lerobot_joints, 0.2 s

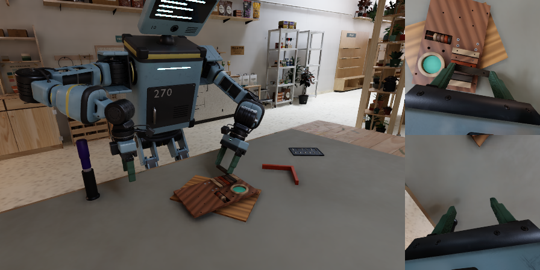R joints 105 65 -102 112 -99 76 -37, 429 -339 122, -1 0 -100, 100 -7 -1, 76. L joints 73 18 -64 81 74 -74 -45, 511 2 75, -5 -48 -88, -100 9 0, 76. Torso joints 456. Base. Camera 1143 -502 472, -80 52 -31, 55 83 -3
{"right_j1.pos": 105.0, "right_j2.pos": 65.1, "right_j3.pos": -101.9, "right_j4.pos": 112.5, "right_j5.pos": -98.6, "right_j6.pos": 75.7, "right_j7.pos": -37.2, "right_grip.pos": 69, "left_j1.pos": 73.3, "left_j2.pos": 18.3, "left_j3.pos": -63.7, "left_j4.pos": 80.6, "left_j5.pos": 73.5, "left_j6.pos": -74.0, "left_j7.pos": -44.9, "left_grip.pos": 69, "t1.pos": 456.2, "forward.pos": 0.0, "left.pos": 0.0, "turn_left.pos": 0.0}

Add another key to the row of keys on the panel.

{"right_j1.pos": 105.0, "right_j2.pos": 65.1, "right_j3.pos": -101.9, "right_j4.pos": 112.5, "right_j5.pos": -98.6, "right_j6.pos": 75.7, "right_j7.pos": -37.3, "right_grip.pos": 69, "left_j1.pos": 71.3, "left_j2.pos": 13.7, "left_j3.pos": -61.6, "left_j4.pos": 73.9, "left_j5.pos": 75.4, "left_j6.pos": -68.5, "left_j7.pos": -50.1, "left_grip.pos": 59, "t1.pos": 456.2, "forward.pos": -0.2, "left.pos": 0.0, "turn_left.pos": 0.0}
